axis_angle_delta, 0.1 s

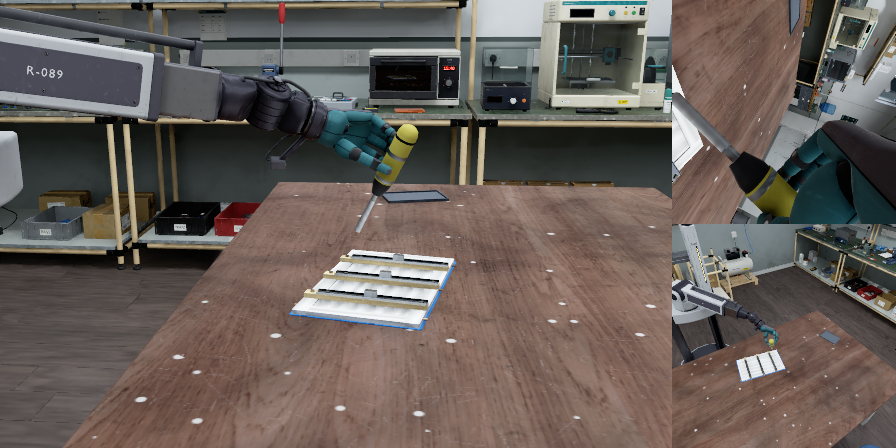R 669 389 939, 83 -32 -45, 34 94 -3, 27, tips 17 21 122, 21 64 123, 4 63 122, -12 62 120, -28 59 108. Base. Camera 715 -830 1165, -11 96 -26, 99 11 0

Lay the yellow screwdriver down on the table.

position: -1.1 2.5 0.7; rotation: 0.34 0.78 -0.53 7.6; gripper: 1.2; thumb: 0.0 2.8 -0.9; index: -0.1 -1.5 -0.4; middle: 0.1 -0.4 -0.2; ring: 0.0 -0.3 -0.1; little: 0.0 0.0 0.0
base: 0.0 0.0 0.0
